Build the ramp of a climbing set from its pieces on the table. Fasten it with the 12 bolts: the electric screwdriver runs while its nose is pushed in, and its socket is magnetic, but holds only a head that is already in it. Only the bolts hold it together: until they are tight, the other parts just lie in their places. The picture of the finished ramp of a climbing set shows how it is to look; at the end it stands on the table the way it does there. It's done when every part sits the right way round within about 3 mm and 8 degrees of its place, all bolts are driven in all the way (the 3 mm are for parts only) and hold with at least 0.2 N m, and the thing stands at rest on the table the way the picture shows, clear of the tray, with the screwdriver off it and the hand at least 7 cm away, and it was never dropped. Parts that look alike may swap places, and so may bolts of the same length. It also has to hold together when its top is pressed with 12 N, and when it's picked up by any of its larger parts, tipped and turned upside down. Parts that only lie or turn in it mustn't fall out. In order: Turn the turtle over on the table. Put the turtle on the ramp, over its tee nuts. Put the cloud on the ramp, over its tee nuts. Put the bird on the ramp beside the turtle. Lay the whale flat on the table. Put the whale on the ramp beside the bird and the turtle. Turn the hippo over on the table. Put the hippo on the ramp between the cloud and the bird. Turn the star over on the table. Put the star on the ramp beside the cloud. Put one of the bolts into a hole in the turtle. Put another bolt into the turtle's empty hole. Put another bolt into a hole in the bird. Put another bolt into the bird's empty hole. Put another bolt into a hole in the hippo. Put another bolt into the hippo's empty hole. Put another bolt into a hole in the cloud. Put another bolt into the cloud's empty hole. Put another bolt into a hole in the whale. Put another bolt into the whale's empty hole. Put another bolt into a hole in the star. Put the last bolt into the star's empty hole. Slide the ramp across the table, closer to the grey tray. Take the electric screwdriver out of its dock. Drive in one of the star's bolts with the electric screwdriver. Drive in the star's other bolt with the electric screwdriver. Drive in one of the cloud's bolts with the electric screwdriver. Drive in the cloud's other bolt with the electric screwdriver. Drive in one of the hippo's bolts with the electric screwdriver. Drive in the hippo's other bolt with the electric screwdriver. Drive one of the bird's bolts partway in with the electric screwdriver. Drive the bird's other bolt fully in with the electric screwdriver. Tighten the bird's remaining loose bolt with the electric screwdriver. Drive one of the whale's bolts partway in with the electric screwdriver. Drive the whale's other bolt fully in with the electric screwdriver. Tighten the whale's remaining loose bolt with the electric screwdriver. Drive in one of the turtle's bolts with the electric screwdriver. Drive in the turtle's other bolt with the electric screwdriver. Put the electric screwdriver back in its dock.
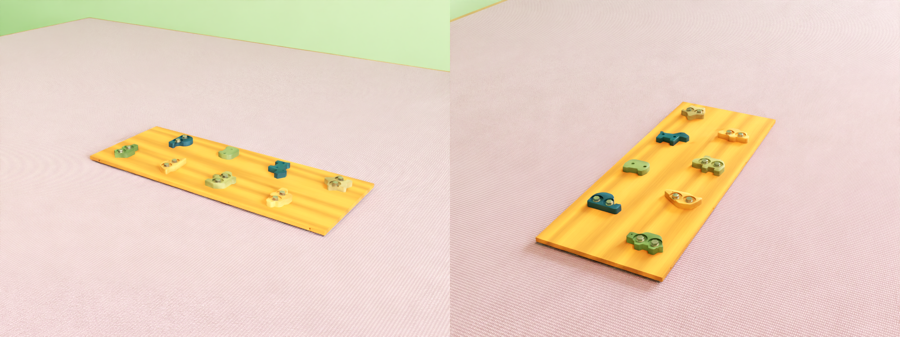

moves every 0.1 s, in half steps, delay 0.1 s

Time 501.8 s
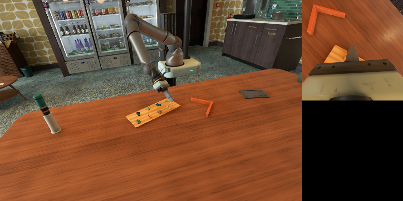C532 R525617430550567445464459417000e469518525

R599502519475426545500
R599504519474424543500
R600504521473422541500
R601500522474418538500
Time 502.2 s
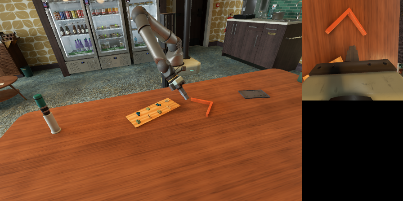C532 R547617434552576460530440425000e484509513

R598498522474418536500
R599498519473416534500
R600500516472414532500
R600502516473414529500
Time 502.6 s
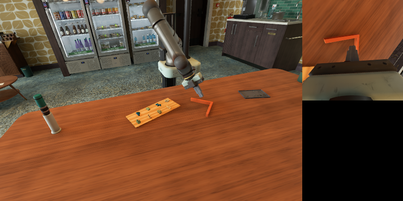C532 R566617439550583475576444467000e502503503

R596504518474414527500e573502467
R595504521476412526500
R598504522476412523500
R600502521477412520500
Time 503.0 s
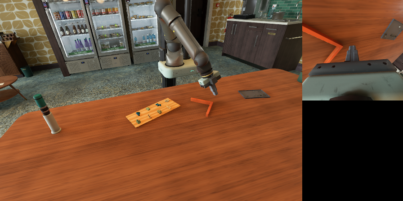C532 R588618442543589488586463534000e520503495

R599500519479410519500
R597500520479410519500
R598502522480410517500e563536466
R596502523483410515500
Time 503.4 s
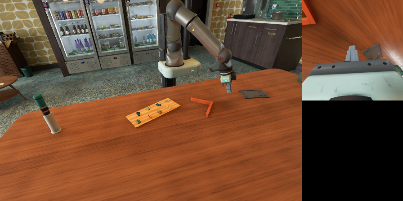C532 R612618447531595500539487591000e535507488

R597502520485410514500
R601500522486410512500
R601500522487410514500
R599502519489412513500
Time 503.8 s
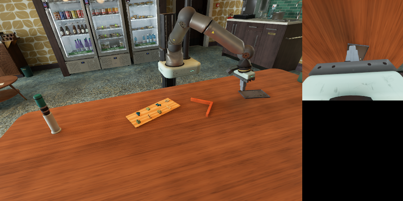C532 R634618452518598506471500596000e551517481

R592510516493420511500
R573522513495438507500
R542532508498464504500
R514530504498486501500
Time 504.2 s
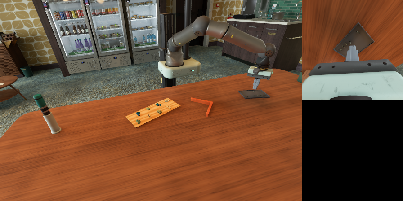C532 R654621456505600507422499563000e571529479

R503518501
hold
hold
hold
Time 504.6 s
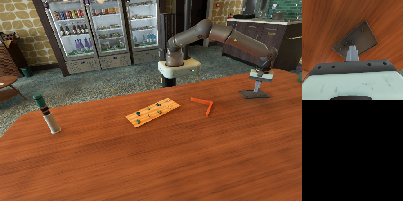C532 R656625457504600507419499558000e573532479

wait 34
R499504494497500502500
R492512482491500505500
R490516478491500508500
R494514485494500506500
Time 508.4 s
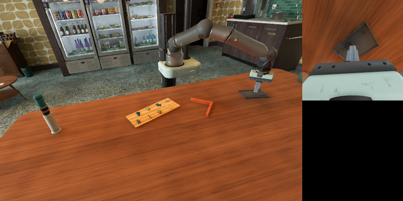C532 R655626455503600504419500558000e574532479

R499512494497500502500e503510498
R498510497
R497508499
R499508503
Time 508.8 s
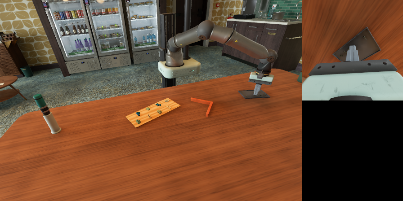C532 R654629453500600501419500558000e575534479

R499506505
R498502508
R495502512
R496502514
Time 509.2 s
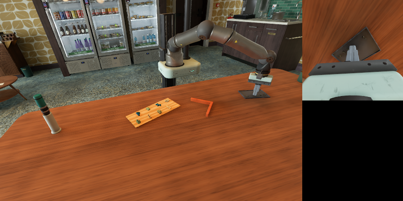C532 R654630454500600501419500558000e575534479

R495500512
R498500508
R499498505
hold
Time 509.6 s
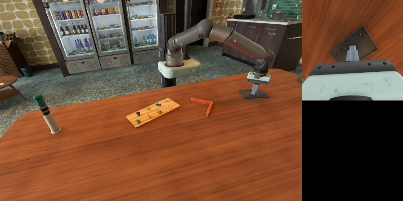C532 R653630456500600501419500558000e574532479

R500496500
R500498500
hold
hold
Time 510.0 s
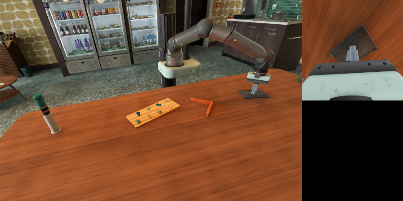C532 R653629456500600501419500558000e574531480

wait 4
R500498500500500500514
R501490502500500500510
R505480504502500499500
R509480508509498495500
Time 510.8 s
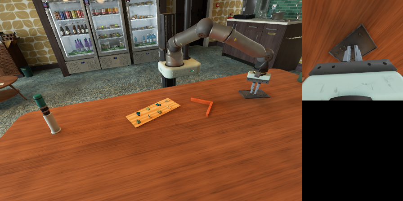C532 R653628457500600501419500558010e574531480

R514486513512498493500
R509492508509498495500
hold
hold
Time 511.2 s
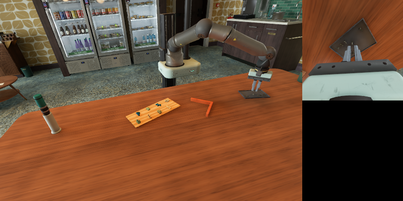C532 R655625459504600507418499557010e573531479

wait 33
R495508491500504500500
R489518481500510500500
R489524481499512498500
R490522487499508498500
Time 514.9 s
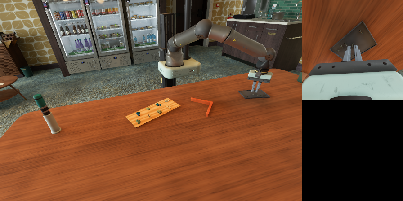C532 R654627456504600507420499560010e572532478

R493518492500504500500
R498514497
R501508502
R501504502
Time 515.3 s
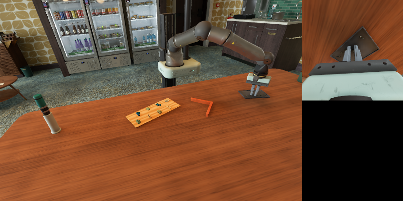C532 R653631455505600507423500563010e572534477

R500504500
hold
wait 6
R500502500500500500497
hold
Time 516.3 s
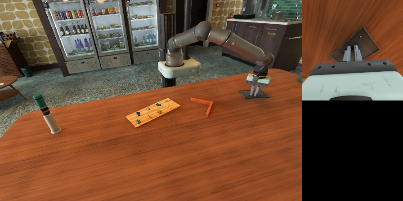C532 R653631455505600507423500563010e572534477

hold
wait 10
R500496500500500500497
R500484500
R500468500e491488501
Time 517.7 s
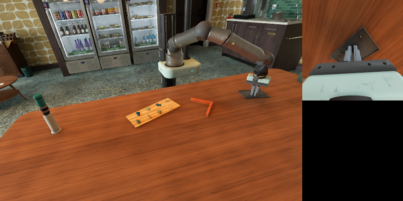C532 R653630455505600507423500563006e572534478

R499452498500502500500
R484450496502516499500
R452460493504546491500
R421476491506574487500
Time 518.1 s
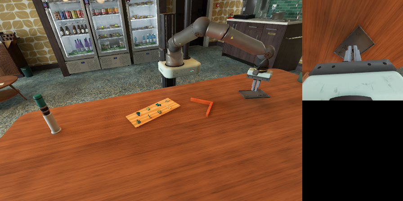C532 R650621454507600507429500571006e569529479

R403488489510590485500
R401494488512596481500e402440522
R400496487514598480500
R401498488518598480500
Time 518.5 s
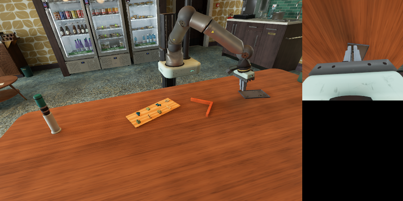C532 R632618452521598504481500598006e548515482

R403500489523596480500
R401498486524594477500
R401496486524594477500
R401496486527594475500
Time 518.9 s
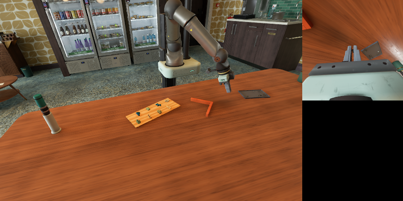C532 R607618449539592495558479579006e531505490

R404498486528590472500
R407498487529590470500
R407496487530588469500
R406496485531586466500
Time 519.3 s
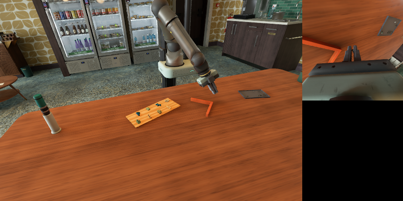C532 R586617446551584482586452517006e513502498

R405494484532586463500
R405494484531586459500
R404494486532584456500
R402496487533580453500
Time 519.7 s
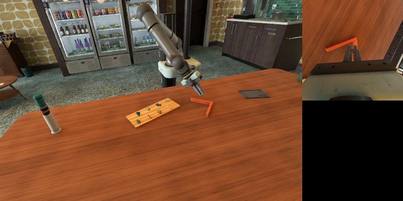C532 R568616443556576467564435458006e491507508

R402498487533578449500
R401500486532578447500
R401502486531576442500
R401500486529572439500
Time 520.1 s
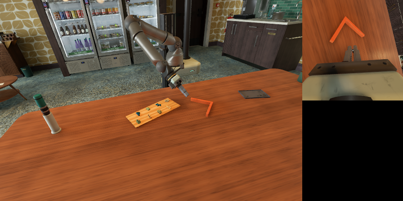C532 R543615440557563447490442419006e468520524

R400498487528568437500
R402498487527564438500
R411500489521556441500
R422508492512542449500
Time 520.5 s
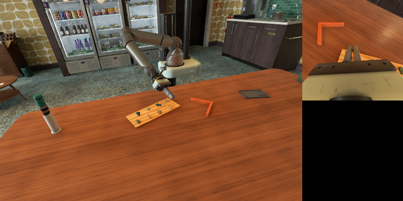C532 R521615437553550431430479432006e453538543

R439518491502526464500
R457526490497512479500
R470528492493504488500
R478524494492502493500
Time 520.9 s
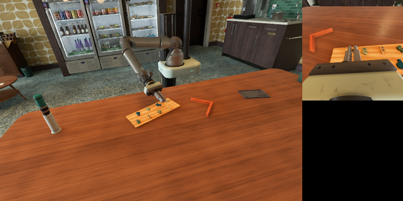C532 R509619435551538423417500444006e448555554

R489514497
hold
hold
hold
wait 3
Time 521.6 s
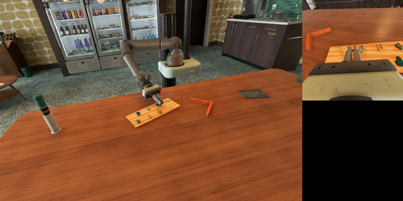C532 R507622434551535422417499445006e448562556

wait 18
R497500495
R491502484
R488502475
R485502470e502500476
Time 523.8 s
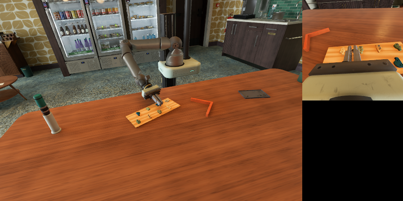C532 R506622432551535422416499445006e448561554

R485504470
R487508473
R492510482
R495512491
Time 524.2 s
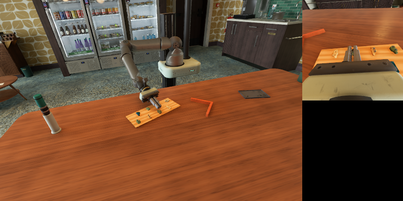C532 R503623426552535422417499445006e448561549

R498510497
hold
hold
hold
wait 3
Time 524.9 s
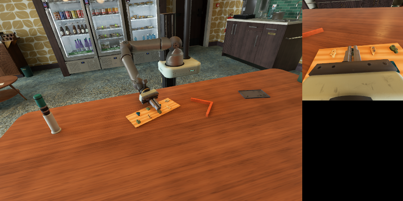C532 R503625425551535422417499445006e448563548

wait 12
R500500500503500498500
R500500500506502494500
R500502500
R500504500502502499500
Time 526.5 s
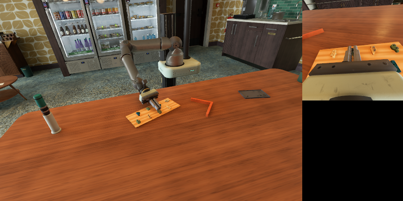C532 R503625425552536422416503446006e449561547

R500506500
hold
R500504500
R500502500
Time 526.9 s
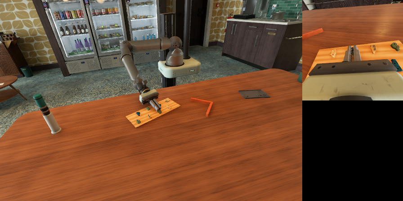C532 R503626425551536422416503446006e449562547

hold
hold
hold
hold
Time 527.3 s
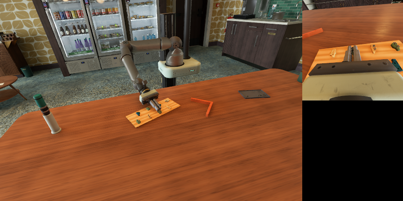C532 R503626425551536422416503446006e449562547

hold
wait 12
R500500500498500501500
R500500500496498505500
R500502500
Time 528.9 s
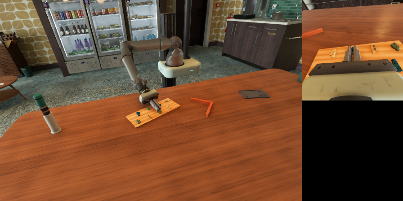C532 R503626425551536422416502446006e449563547

R500504500
R500504500
hold
hold
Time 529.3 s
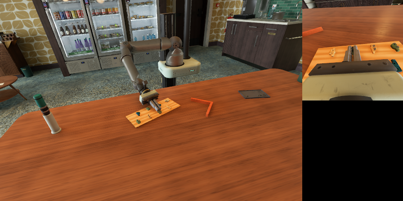C532 R503626425551536422416500445006e448563547

hold
hold
hold
hold
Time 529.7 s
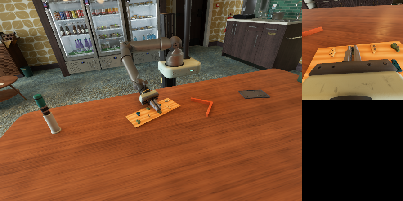C532 R503626425551536422416500445006e448563547

hold
R500500500500500500506
hold
hold
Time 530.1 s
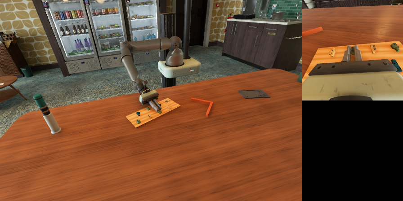C532 R503626425551536422416500445012e448563547

hold
hold
hold
hold
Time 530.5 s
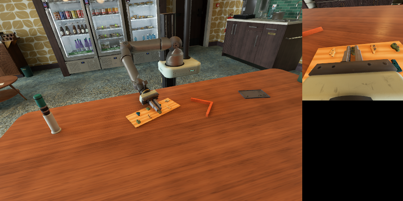C532 R503626425551536422416500445012e448563547

hold
hold
hold
hold
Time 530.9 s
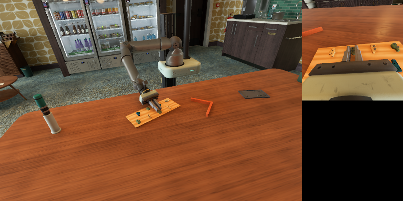C532 R503626425551536422416500445012e448563547

hold
hold
hold
hold
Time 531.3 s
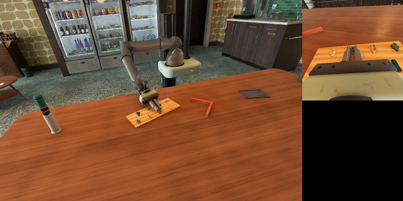C532 R503626425551536422416500445012e448563547

hold
hold
hold
R498492504
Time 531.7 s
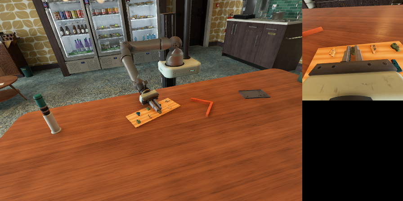C532 R503626425551536422416500445012e448563547

R494480510504500502488
R495464515511498512500
R503452517520494523500
R538460517511476540500
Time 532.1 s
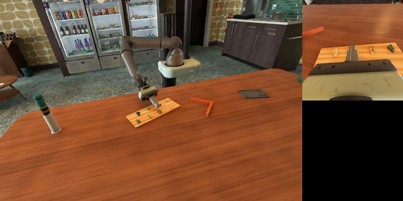C532 R502621427550543425417498444000e449554547

R577480518495454556500
R598496517482440561500
R602502517477434560500
R604502516474430555500
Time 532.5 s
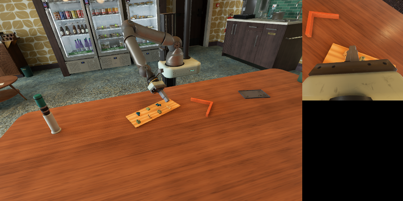C532 R519617431552560439449465422000e460527535

R606500515473428553500
R605500518472426551500
R605500518473422548500
R604502516471420545500
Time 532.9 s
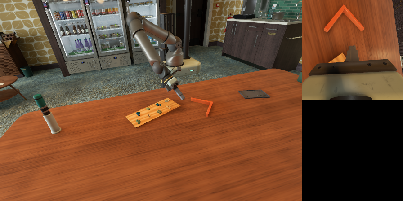C532 R542617435555571455515439422000e473516521

R601504515470420543500e575470442
R602502517470418540500
R603500519470416536500
R602500520471414533500
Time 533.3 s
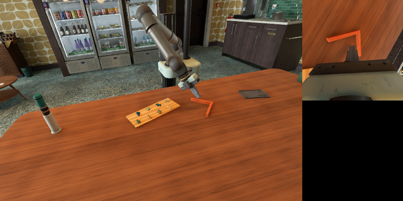C532 R565618439553580472572440466000e490509507

R597498520471414533500
R598498517471412530500
R601502515471410526500
R601504515472410523500
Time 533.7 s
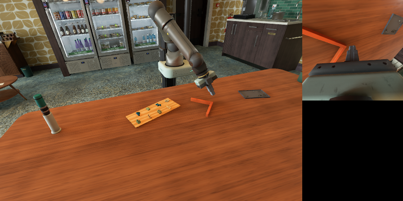C532 R587617443547588488585460534000e508506497

R602504517474410522500
R603502519475408521500
R602502517477408520500
R601500518478408518500
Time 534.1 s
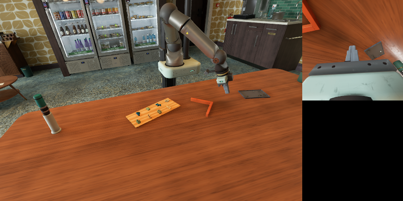C532 R607618446538593498551481584000e524510488

R600500516480408517500
R602498517481408516500e582550466
R605500518483408515500
R602500517486408512500
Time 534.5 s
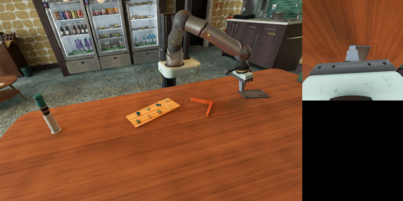C532 R632618450522597506475500597000e542519480

R602500517489408513500
R595506516491414512500
R586514517492422509500
R557526511494448506500
